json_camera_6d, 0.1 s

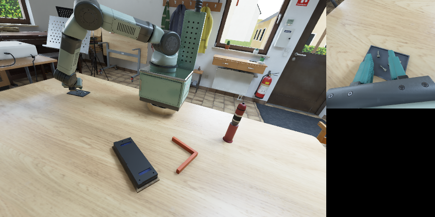R -550 -138 947, -30 11 95, 95 -4 31, 34. Camera 458, 12 -87 -49
{"arm": {"position": [-0.550, -0.138, 0.947], "rotation": [-0.071, -0.993, 0.090, 0.951, -0.040, 0.305], "gripper": 0.034}}

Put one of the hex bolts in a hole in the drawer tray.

{"arm": {"position": [-0.564, -0.143, 0.966], "rotation": [-0.056, -0.997, 0.057, 0.954, -0.037, 0.298], "gripper": 0.034}}
